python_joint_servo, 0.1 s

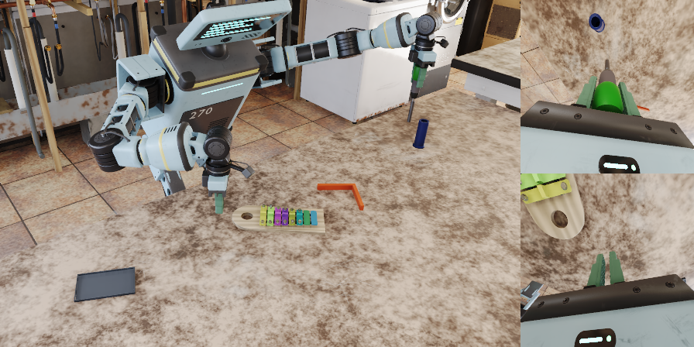R joints 111 46 -71 96 -97 101 -2, 548 -269 111, 0 0 -100, 77 -64 0, 10. L joints 143 54 -82 43 80 -116 48, 546 595 298, 0 0 -100, 87 -50 0, 38. Torso joints 328. Base. Camera 1481 -888 915, -66 54 -53, 62 78 3
right.servo_j([1.940, 0.809, -1.243, 1.681, -1.685, 1.763, -0.036])
right.gripper.move(0.010)
left.servo_j([2.489, 0.951, -1.430, 0.758, 1.396, -2.018, 0.831])
left.gripper.move(0.038)
torso.move(0.328)
base.move(0.000, 0.000, 0.000)

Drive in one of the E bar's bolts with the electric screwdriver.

right.servo_j([1.940, 0.810, -1.243, 1.680, -1.685, 1.762, -0.038])
left.servo_j([2.491, 0.948, -1.430, 0.757, 1.394, -2.020, 0.831])
left.gripper.move(0.028)
base.move(-0.001, -0.034, -0.002)
